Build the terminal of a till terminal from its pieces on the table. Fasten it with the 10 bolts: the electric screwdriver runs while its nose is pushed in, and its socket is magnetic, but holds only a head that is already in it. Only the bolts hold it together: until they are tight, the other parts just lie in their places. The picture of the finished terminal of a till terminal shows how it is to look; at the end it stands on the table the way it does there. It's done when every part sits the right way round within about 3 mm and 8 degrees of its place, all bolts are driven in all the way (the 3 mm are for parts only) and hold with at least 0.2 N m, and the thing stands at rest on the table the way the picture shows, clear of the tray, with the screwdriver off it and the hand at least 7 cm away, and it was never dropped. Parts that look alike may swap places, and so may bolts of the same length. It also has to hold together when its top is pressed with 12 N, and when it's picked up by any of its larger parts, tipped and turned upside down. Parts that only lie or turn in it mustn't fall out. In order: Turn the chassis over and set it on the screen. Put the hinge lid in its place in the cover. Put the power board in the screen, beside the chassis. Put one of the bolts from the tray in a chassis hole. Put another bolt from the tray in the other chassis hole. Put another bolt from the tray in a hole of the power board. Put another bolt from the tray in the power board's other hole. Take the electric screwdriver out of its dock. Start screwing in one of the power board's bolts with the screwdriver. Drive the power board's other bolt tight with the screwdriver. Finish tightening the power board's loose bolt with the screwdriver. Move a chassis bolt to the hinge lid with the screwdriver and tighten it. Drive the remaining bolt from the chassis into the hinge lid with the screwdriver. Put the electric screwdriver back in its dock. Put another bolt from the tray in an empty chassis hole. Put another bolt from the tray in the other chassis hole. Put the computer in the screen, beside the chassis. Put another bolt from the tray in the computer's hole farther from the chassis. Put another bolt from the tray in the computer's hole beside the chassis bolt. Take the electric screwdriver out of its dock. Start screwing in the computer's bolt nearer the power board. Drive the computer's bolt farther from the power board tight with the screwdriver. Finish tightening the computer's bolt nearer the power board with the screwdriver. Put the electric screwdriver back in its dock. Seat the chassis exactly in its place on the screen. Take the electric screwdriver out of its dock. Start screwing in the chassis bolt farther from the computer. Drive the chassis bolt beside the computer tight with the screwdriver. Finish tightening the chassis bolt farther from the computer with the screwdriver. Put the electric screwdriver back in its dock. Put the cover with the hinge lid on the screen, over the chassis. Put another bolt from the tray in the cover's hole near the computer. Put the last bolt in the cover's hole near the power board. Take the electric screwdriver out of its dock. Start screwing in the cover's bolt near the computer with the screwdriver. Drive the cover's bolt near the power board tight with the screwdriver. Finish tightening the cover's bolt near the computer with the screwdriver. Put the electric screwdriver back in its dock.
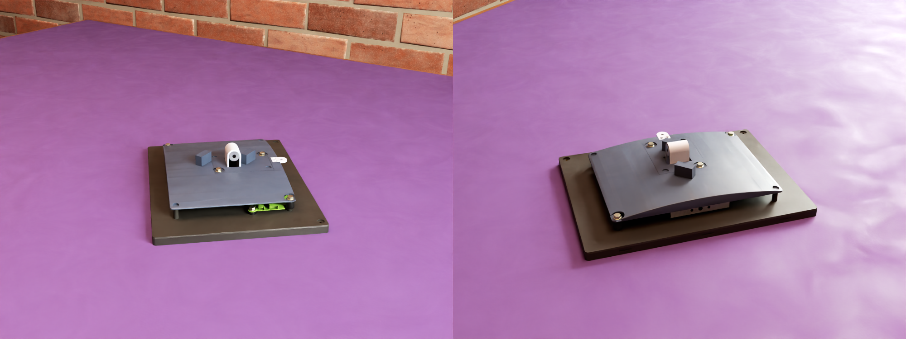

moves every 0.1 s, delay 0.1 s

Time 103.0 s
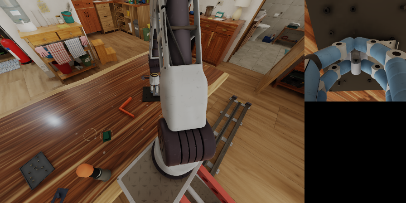C550 R502639397499600502496498600000t518494646i518505645m482513646r482488646e509494351 E455550

R500507500
hold
hold
hold
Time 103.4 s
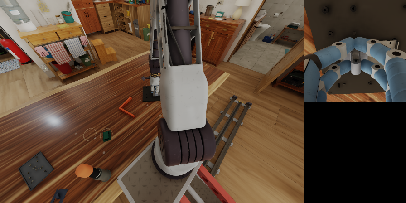C550 R502640397499600502496498600000t518494646i518505645m482513646r482488646e509494351 E455550

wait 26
R500499500
R501498500
hold
hold
hold
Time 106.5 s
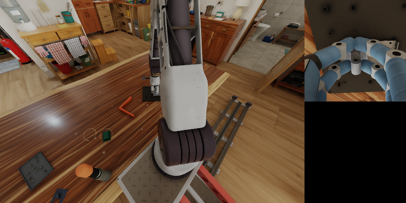C550 R503639397499600502496498600000t518494646i518505645m482513646r482488646e509494351 E455550

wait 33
R500499501
R499499502
hold
hold
hold
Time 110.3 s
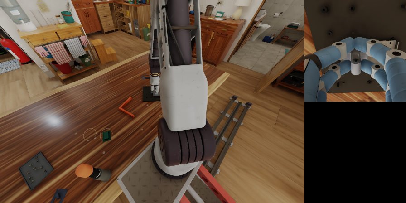C550 R502639397499600502496498600000t518494646i518505645m482513646r482488646e509494351 E455550

hold
hold
hold
R501500500
R501501500
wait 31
Ri500486493r500515494
Rt500503498i500493496m500490496r500510496
Rt500494500i500505499m500499499r500500499
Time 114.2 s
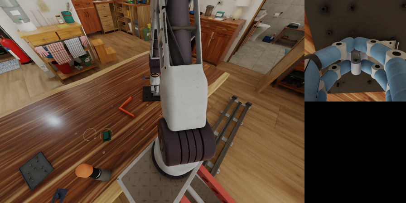C550 R502640397499600502496498600000t518494646i518505646m482513646r482488646e509494351 E455550

Rt500487501i500514501m500506501r500493501
Rt500488501i500515502m500507501r500492501
Ri500511502r500493501
Rm500503500r500497500
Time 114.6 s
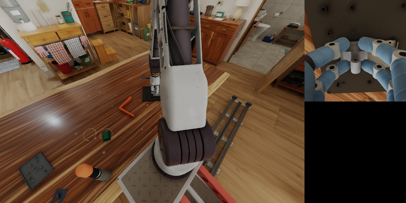C550 R502639397499600502496498600016t518483646i518515646m482518646r482483646e509494351 E455550

Rr500499500
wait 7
R500498500
R500496499
R501493499
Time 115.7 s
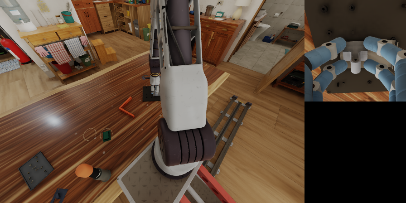C550 R503639397499600502496498600023t518480646i518520647m482520647r482480646e509494350 E455550

R501491500e502492499
R500490500
R500489500e501490500
R499492500
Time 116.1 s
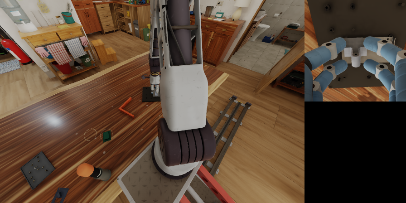C550 R502638398499600502496498600023t518480646i518520647m482520646r482480646e509493350 E455550

R501490500
R498495501e501494500
R500495500
hold
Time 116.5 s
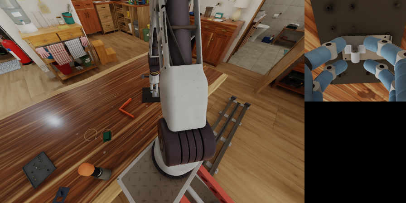C550 R501638399499600502496498600023t518480646i518520647m482520646r482480646e508494351 E455550

hold
hold
hold
hold
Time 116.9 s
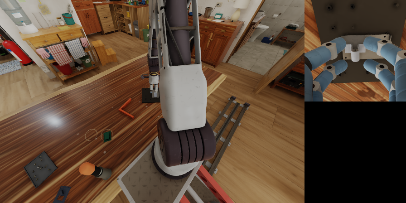C550 R501639399499600502496498600023t518480646i518520647m482520646r482480646e508495351 E455550

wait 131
R499500500t500498500i500503500m500502500r500498500
R499501500499500500500t500497500m500503500r500497500
R499502500i500503500
R500504500499501500500m500501500
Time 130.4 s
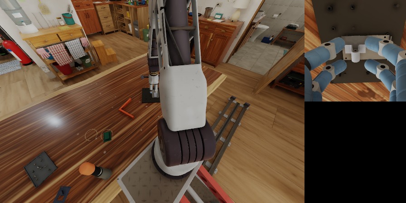C550 R500639399499600501496499600029t518478646i518522647m482523647r482477647e508495352 E455550

R500505500
hold
hold
hold
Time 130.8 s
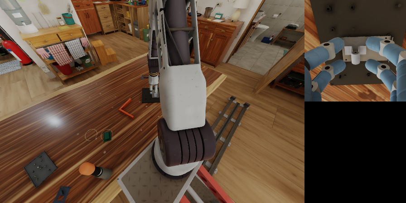C550 R500640399499600500497499600030t518477646i518523647m482523647r482477647e508496353 E455550

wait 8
R500501500
R500504499
R500506500
R500508501
R500509501
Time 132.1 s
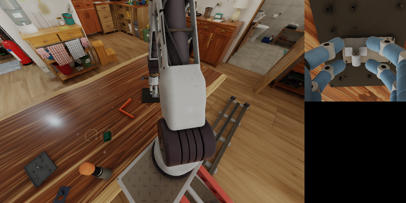C550 R500643399499600500497500600030t518477646i518523647m482523647r482477647e508497354 E455550

R500510500
R500509500
R500506499
R500503499
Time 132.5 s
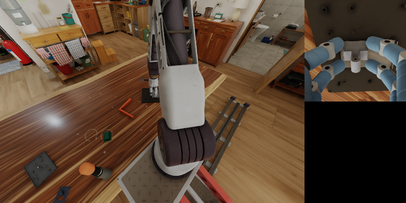C550 R500646399499600500497500600030t518477646i518523647m482523647r482477647e507500356 E455550

hold
hold
R500500500
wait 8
Rt500503500i500496500m500497500r500503500
Rt500505500i500494500m500495500r500505500
hold
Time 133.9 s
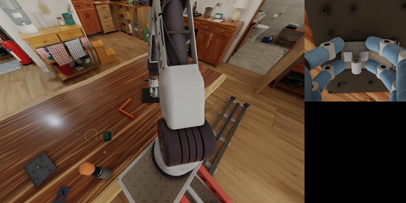C550 R500647399499600500497500600024t518480646i518520647m482521647r482479647e507500357 E455550

Rt500505500i500494500m500495500r500505500
Rt500505500i500494500m500495500r500505500
Ri500494500m500495500r500505500
Rt500505500i500494500m500495500r500505500
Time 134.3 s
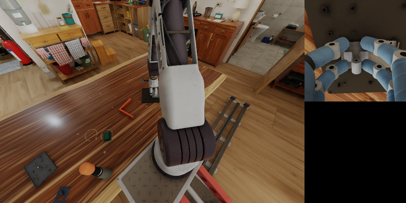C550 R500647399499600500497499600012t518486646i518513647m482516647r482485647e507500357 E455550

Rt500505500i500494500m500499500r500505500
Ri500494500r500501500
Rt500505500i500494499
Rt500505500r500500499
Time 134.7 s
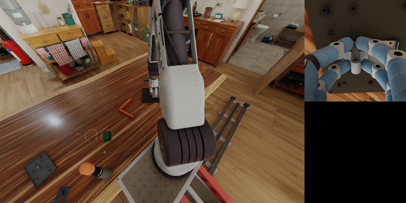C550 R500647399499600500497500600000t518491646i518507647m482515647r482486647e507500356 E455550

Rt500505500
Rt500502499i500495498m500494498r500506498
Rt500505497i500489495m500488496r500512496
Rt500509494i500483491m500483493r500517493
Ri500483491m500483492r500518492
Rr500517493
hold
Rm500484493
hold
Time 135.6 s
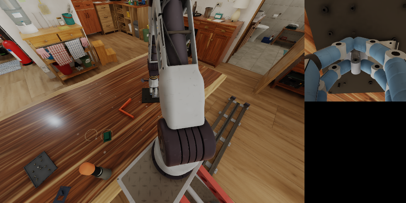C550 R500647399499600500497500600000t518493646i518504646m482513646r482488646e507500357 E455550

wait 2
R500498500
R500496500
R500495500
R500495500
hold
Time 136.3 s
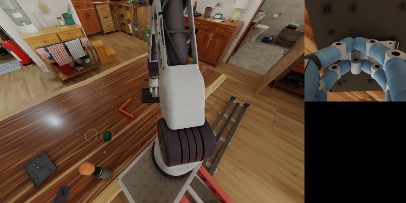C550 R500645399499600501497499600000t518493646i518504646m482513646r482488646e508499356 E455550

R500498500
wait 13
R500499500
R499496502500499500500
R498494503
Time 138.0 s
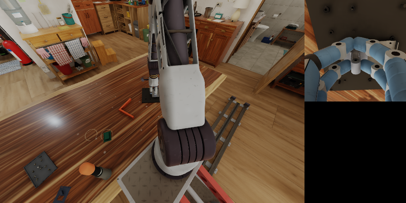C550 R500644399499600500497500600000t518493646i518504646m482513646r482488646e508498355 E455550

R497495504
R497498504501499500500
hold
hold
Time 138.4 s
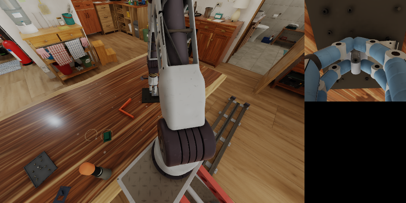C550 R499643401499600501496499600000t518493646i518504646m482513646r482488646e507498355 E455550

hold
hold
hold
R500499500
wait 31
R500500500
hold
R501501500
hold
R500500500
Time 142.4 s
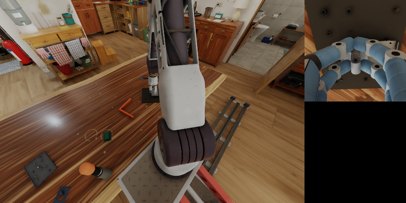C550 R499643401499600501496499600000t518493646i518504646m482513646r482488646e507498355 E455550

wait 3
R500501500
R500503501
R500506501
R500507500e499507501
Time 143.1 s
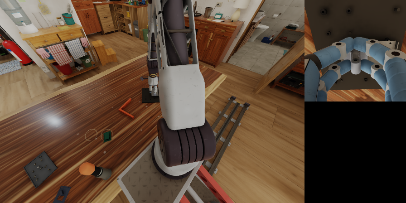C550 R499644401499600501496499600000t518493646i518504646m482513646r482488646e507498355 E455550

R500507500
R500504499
hold
hold
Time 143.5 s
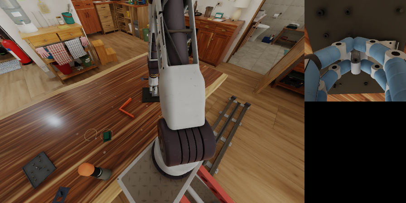C550 R500644400499600501496499600000t518493646i518504646m482513646r482488646e507498355 E455550

R500500500
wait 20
R500500500
hold
hold
hold
hold
hold
hold
hold
hold
hold
hold
R500501500
hold
R500501500
